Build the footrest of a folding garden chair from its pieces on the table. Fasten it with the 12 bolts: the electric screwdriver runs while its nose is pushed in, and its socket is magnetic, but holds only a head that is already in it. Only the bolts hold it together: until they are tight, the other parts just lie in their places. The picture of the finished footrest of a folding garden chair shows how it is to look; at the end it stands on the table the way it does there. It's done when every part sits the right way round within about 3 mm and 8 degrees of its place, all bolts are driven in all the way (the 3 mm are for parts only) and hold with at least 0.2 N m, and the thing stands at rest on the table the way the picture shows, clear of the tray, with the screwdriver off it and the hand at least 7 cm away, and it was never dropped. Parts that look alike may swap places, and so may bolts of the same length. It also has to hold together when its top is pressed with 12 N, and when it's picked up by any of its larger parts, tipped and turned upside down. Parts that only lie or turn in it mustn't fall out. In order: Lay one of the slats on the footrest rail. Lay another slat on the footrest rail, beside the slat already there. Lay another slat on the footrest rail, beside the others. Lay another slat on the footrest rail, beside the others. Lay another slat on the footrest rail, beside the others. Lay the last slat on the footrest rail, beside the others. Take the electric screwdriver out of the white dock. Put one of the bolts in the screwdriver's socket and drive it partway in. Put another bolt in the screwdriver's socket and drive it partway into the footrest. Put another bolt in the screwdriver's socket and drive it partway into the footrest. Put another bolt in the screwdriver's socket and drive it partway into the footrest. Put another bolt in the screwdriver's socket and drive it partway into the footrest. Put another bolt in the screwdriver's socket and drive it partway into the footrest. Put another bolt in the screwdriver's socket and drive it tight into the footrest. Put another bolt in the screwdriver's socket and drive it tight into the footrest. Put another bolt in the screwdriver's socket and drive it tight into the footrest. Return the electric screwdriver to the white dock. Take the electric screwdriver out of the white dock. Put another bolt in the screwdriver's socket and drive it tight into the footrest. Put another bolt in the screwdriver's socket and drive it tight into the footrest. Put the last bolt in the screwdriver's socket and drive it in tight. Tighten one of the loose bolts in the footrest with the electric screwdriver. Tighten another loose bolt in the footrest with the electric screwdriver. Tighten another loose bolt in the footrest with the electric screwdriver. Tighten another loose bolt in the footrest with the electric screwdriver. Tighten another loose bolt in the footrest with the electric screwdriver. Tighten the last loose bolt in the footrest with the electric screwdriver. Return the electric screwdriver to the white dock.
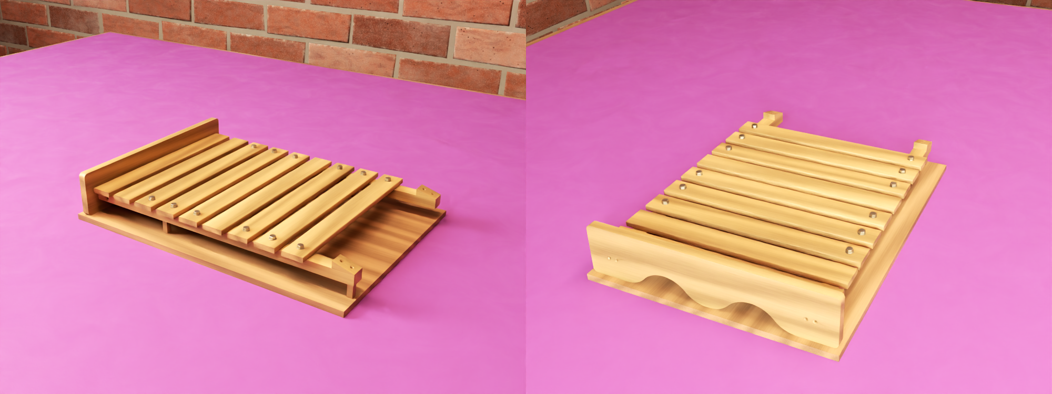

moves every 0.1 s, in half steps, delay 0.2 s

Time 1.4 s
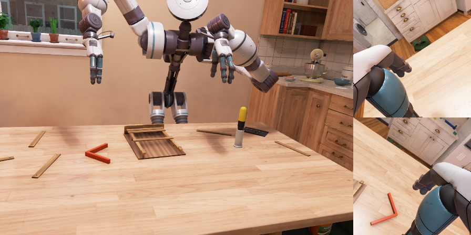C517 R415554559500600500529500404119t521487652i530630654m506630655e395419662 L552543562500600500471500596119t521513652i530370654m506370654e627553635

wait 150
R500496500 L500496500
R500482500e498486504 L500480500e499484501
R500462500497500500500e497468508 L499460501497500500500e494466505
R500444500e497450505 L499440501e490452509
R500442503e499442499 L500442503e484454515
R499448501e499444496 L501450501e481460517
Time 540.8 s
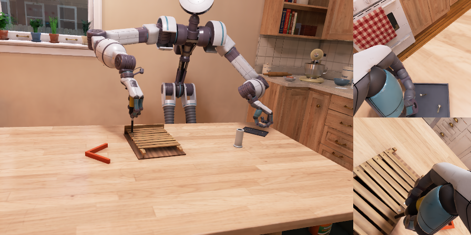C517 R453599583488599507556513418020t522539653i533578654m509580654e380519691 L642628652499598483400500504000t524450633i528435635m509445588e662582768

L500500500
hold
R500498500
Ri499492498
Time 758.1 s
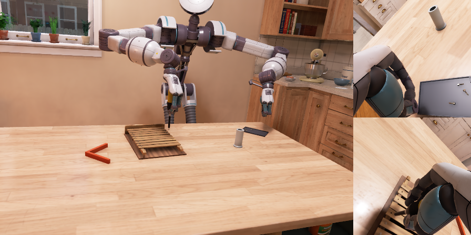C517 R500594588481598512536518409018t522540653i534577654m509580654e404518667 L642611652502600500505500600000t524450633i528436635m509445588e693525778

L500500500
hold
hold
hold
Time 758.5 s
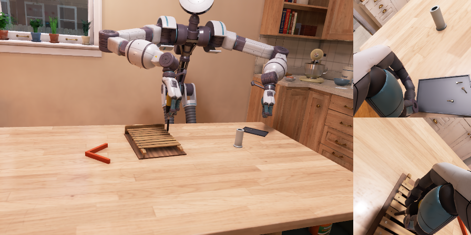C517 R499596587481597512536518408018t522540653i534577654m509580654e404518667 L643612653500600500505500600000t524450633i528436635m509445588e693525778

hold
hold
hold
hold
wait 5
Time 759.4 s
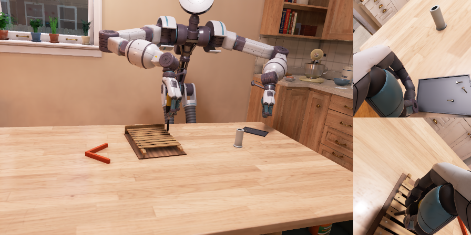C517 R499596587481597512536518408018t522540653i534577654m509580654e404518667 L643612653500600500505500600000t524450633i528436635m509445588e693525778

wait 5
R501498501500498500500
R503498500500496500500
R507500499500494497500
R510500499500494497500
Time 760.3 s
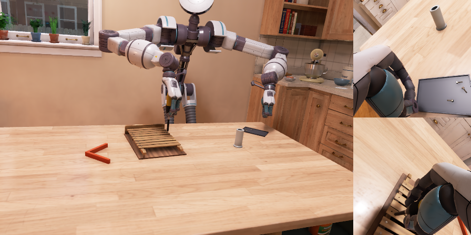C517 R499596587481597512537518409018t522540653i534577654m509580654e404518667 L643612653500600500505500600000t524450633i528436635m509445588e693525778

R508500500500494500500
R506500500500494500500
R504502499500494500500
R501502499500494500500
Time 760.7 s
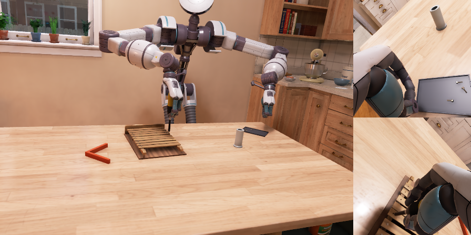C517 R501596587481598511541518411018t522540653i534577654m509580654e404519666 L643612653500600500505500600000t524450633i528436635m509445588e693525778

R500502500500494500500
R500502500500494500500
R500502500500494500500
R501502501500492500500
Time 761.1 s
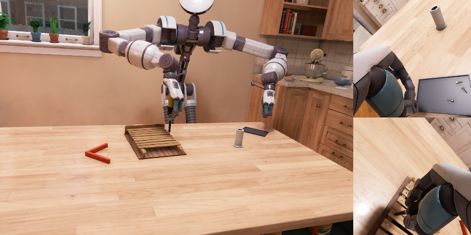C517 R501597587481598511545518412018t522540653i534577654m509580654e404519666 L643612653500600500505500600000t524450633i528436635m509445588e693525778

R499504501500492500500
R500502500500494500500
R500500497499494499500
R502498496499494499500
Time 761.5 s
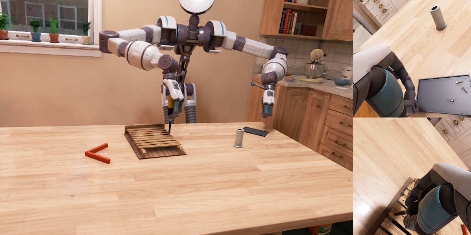C517 R501598587480598510549518415018t522540653i534577654m509580654e404519667 L643612653500600500505500600000t524450633i528436635m509445588e693525778

R500500497500494500500
R501500499500494500500
R501500501500494500500
R498500504500494500500
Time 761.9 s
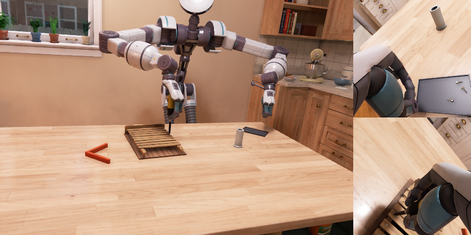C517 R501599586480598508553518417018t522540653i534577654m509580654e404519667 L643612653500600500505500600000t524450633i528436635m509445588e693525778

R498500507500494500500
R497500505500494500500
R498500504500494500500
hold
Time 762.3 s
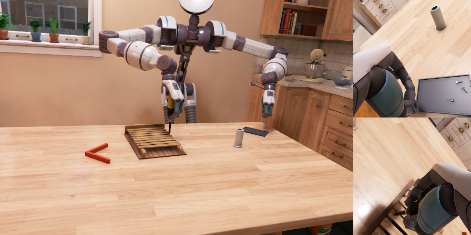C517 R501599587480598508556518419018t522540652i534577654m509580654e403520667 L643612653500600500505500600000t524450633i528436635m509445588e693525778

R501496501
hold
hold
hold
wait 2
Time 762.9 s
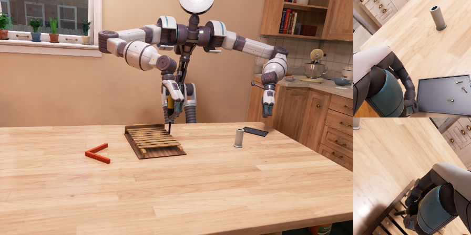C517 R501599587480598507557518420018t522540652i534577654m509580654e403519667 L643612653500600500505500600000t524450633i528436635m509445588e693525778

Rt500522492
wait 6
R500498503
R500500503
hold
R500502500
R500502500
R500502503
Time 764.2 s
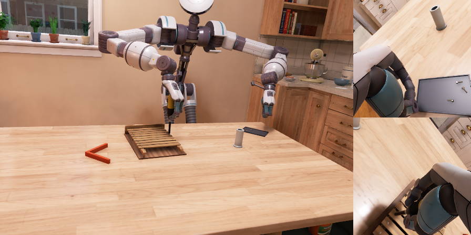C517 R501599588480598507557518420018t522540652i534577654m509580654e403520668 L643612653500600500505500600000t524450633i528436635m509445588e693525778

R498502504
R497504505
hold
R500502500
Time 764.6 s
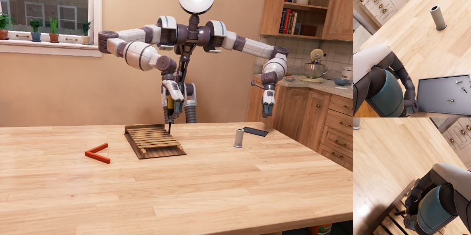C517 R501599588480598507557518420018t522540652i534577654m509580654e402520668 L643612653500600500505500600000t524450633i528436635m509445588e693525778

R503496495
R503500495e506494495
R503498495
R503496495
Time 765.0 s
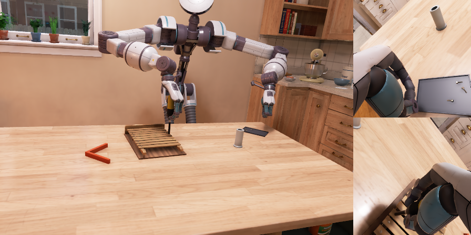C517 R501600588480598507557518420018t522540652i534577654m509580654e403520668 L643612653500600500505500600000t524450633i528436635m509445588e693525778

hold
hold
R500496500
hold
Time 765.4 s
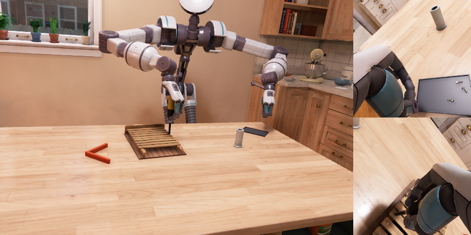C517 R501600587480598507557518420018t522540652i534577654m509580654e403519667 L643612653500600500505500600000t524450633i528436635m509445588e693525778

hold
Ri498492497
hold
hold
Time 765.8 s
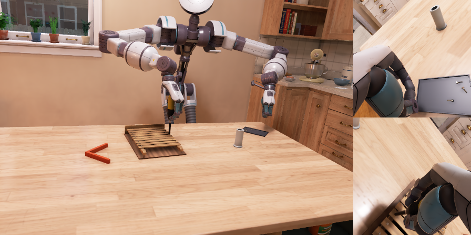C517 R501600587480598507557518420018t522540652i534577654m509580654e403519667 L643612653500600500505500600000t524450633i528436635m509445588e693525778

hold
hold
hold
hold
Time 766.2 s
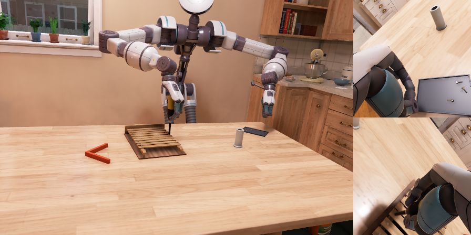C517 R501600587480598507557518420018t522540652i533577654m509580654e403519667 L643612653500600500505500600000t524450633i528436635m509445588e693525778

hold
hold
Rm500486494
R500500500
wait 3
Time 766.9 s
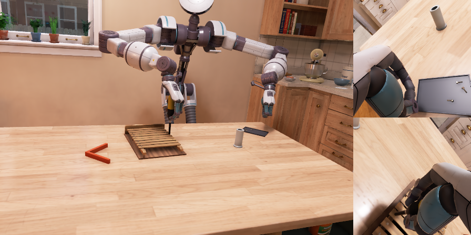C517 R501600587480598507557518420018t522540652i533577654m509580654e403519667 L643612653500600500505500600000t524450633i528436635m509445588e693525778

hold
hold
hold
hold
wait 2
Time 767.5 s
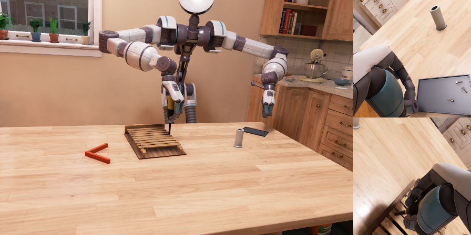C517 R501600587480598507557518420018t522540652i533577654m509580654e403519667 L643612653500600500505500600000t524450633i528436635m509445588e693525778

hold
Ri499493498
hold
hold
Rt499522492
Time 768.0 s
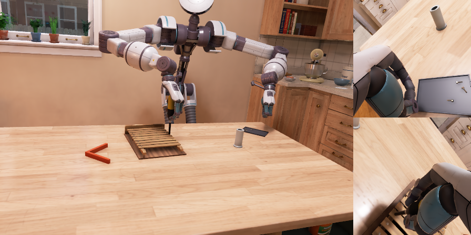C517 R501600587480598507557518420018t522540652i533577654m509580654e403519667 L643612653500600500505500600000t524450633i528436635m509445588e693525778

hold
hold
R500502503
R500502506
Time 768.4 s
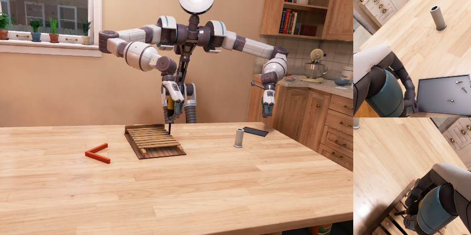C517 R501600587480598507557518420018t522540652i534577654m509580654e403519667 L643612653500600500505500600000t524450633i528436635m509445588e693525778

hold
R498500504
R498498504t500522492
R498498504
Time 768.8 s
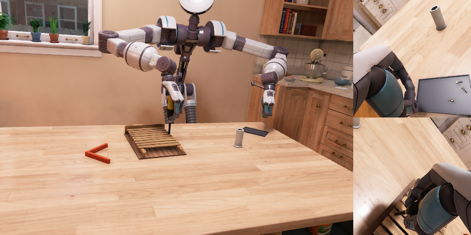C517 R501600588480598507557518420018t522540652i533577654m509580654e403519667 L643612653500600500505500600000t524450633i528436635m509445588e693525778

R498498504
hold
R497500500
R500500497
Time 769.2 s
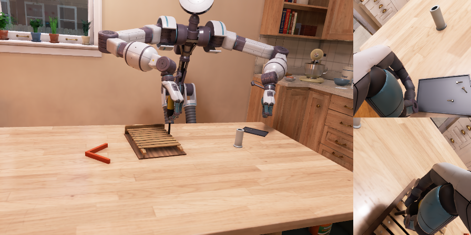C517 R501600588480598507557518420018t522540652i534577654m509580654e402519668 L643612653500600500505500600000t524450633i528436635m509445588e693525778

R502498496
R503498495
hold
R502498496
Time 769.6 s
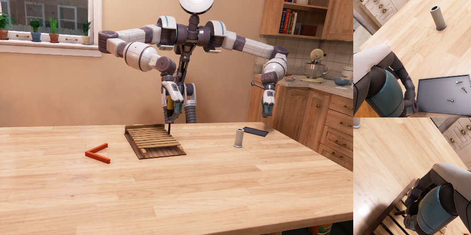C517 R501600588480598507557518420018t522540652i534577654m509580654e403520668 L643612653500600500505500600000t524450633i528436635m509445588e693525778

R502498496
hold
hold
R501498499
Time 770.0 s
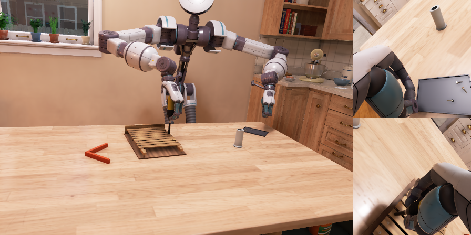C517 R501600587479598508557518420019t522539652i533576654m509580654e403520667 L643612653500600500505500600000t524450633i528436635m509445588e693525778

hold
Rt501523492
hold
hold
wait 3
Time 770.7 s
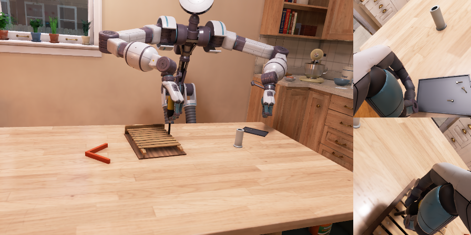C517 R501600587479598508557519420019t522539652i533576654m509580654e403520667 L643612653500600500505500600000t524450633i528436635m509445588e693525778

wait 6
R501500501
R500502503
R501504504
R500506503
R500508503
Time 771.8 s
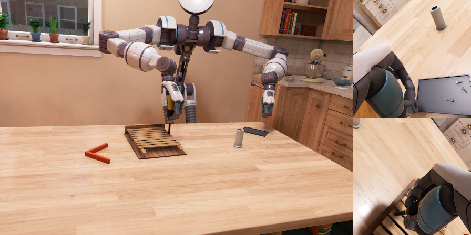C517 R501601588479598507557518420018t522539652i533576654m509580654e403520667 L643612653500600500505500600000t524450633i528436635m509445588e693525778

R500510503
R501510501
R500510500
R500510500
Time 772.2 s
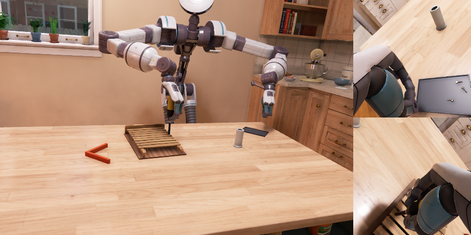C517 R501601588479598507557518420018t522539652i533576654m509580653e403520667 L643612653500600500505500600000t524450633i528436635m509445588e693525778

hold
hold
hold
hold
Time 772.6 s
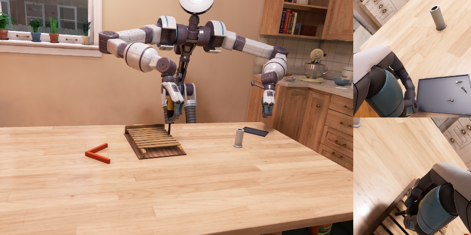C517 R501601588479598507557518420018t522539652i533576654m509580653e403520667 L643612653500600500505500600000t524450633i528436635m509445588e693525778

hold
hold
R500508500
hold
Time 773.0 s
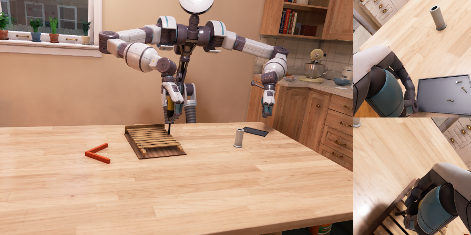C517 R501602588479598507557518420018t522539652i533576654m509580653e403520667 L643612653500600500505500600000t524450633i528436635m509445588e693525778

hold
hold
Rt502523492
R501508501
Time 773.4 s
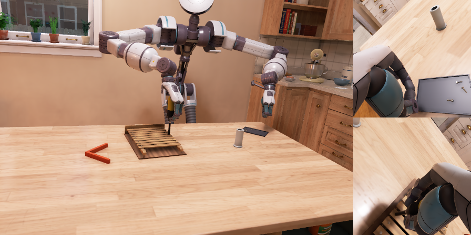C517 R501602588479598507557518420018t522539652i533576654m509580653e403520667 L643612653500600500505500600000t524450633i528436635m509445588e693525778

hold
hold
R500508500
Rm499486494
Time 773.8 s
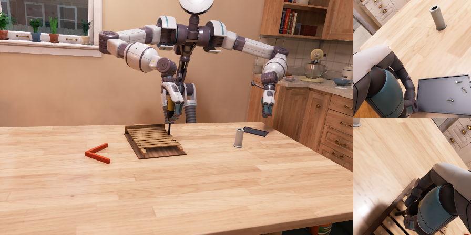C517 R501602588479598507557518420018t522539652i533576654m509580653e403520667 L643612653500600500505500600000t524450633i528436635m509445588e693525778

hold
hold
hold
hold
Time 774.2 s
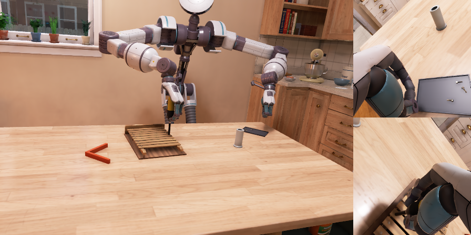C517 R501602588479598507557518420018t522539652i533576654m509580653e403520667 L643612653500600500505500600000t524450633i528436635m509445588e693525778

hold
hold
hold
hold
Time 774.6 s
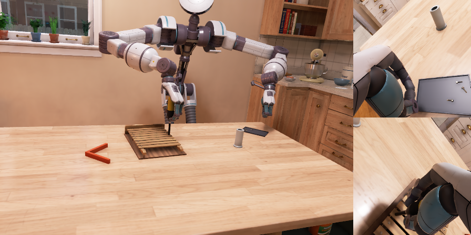C517 R501602588479598507557518420018t522539652i533576654m509580653e403520667 L643612653500600500505500600000t524450633i528436635m509445588e693525778

hold
hold
hold
hold
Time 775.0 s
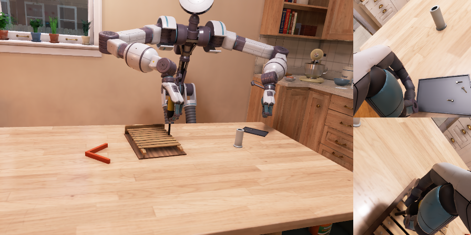C517 R501602588479598507557518420018t522539652i533576654m509580653e403520667 L643612653500600500505500600000t524450633i528436635m509445588e693525778

hold
R500502500
R501498501
R501496501
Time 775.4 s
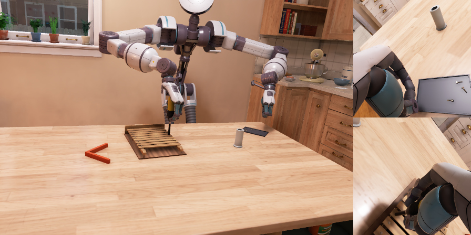C517 R501602588479598507557518420018t522539652i533576654m509580653e403520667 L643612653500600500505500600000t524450633i528436635m509445588e693525778

R501496501
hold
hold
hold
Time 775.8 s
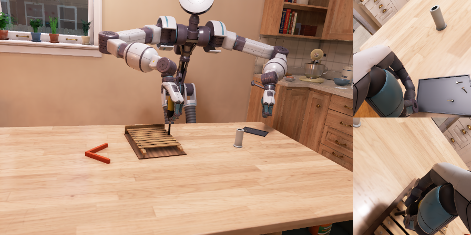C517 R501602588479598507557518420018t522539652i533576654m509580653e403520667 L643612653500600500505500600000t524450633i528436635m509445588e693525778

hold
hold
hold
hold
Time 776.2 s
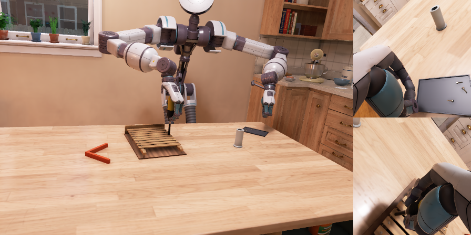C517 R501602588479598507557518420018t522539652i533576654m509580653e403520667 L643612653500600500505500600000t524450633i528436635m509445588e693525778

hold
R500500500
R500504500
R500508500
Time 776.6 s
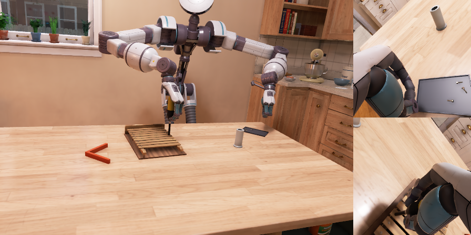C517 R501602588479598507557518420018t522539652i533576654m509580653e403520667 L643612653500600500505500600000t524450633i528436635m509445588e693525778

R500510500
R500512500
hold
R500510500
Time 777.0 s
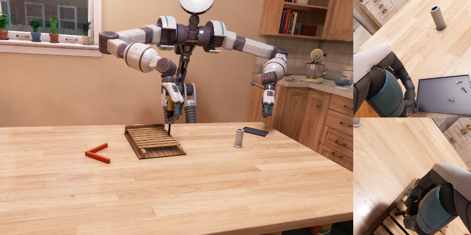C517 R501602588479598507557518420018t522539652i533576654m509580653e403521667 L643612653500600500505500600000t524450633i528436635m509445588e693525778

hold
hold
hold
Ri499495498
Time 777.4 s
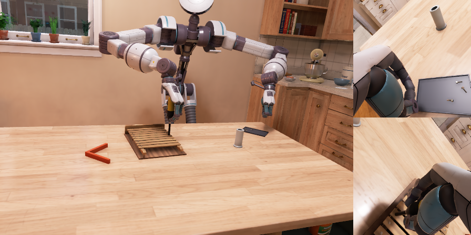C517 R501602588479598507557518420018t519539652i533575654m509580653e403521667 L643612653500600500505500600000t524450633i528436635m509445588e693525778

Rt509524492i499498499
Ri499496499
hold
hold
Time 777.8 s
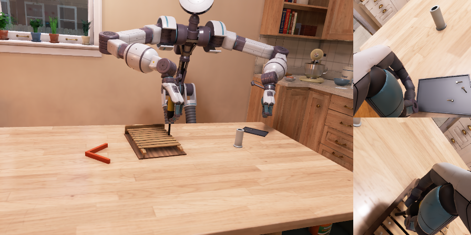C517 R501602588479598507558518420019t520539652i533576654m509580653e403521667 L643612653500600500505500600000t524450633i528436635m509445588e693525778

hold
hold
hold
R499502501
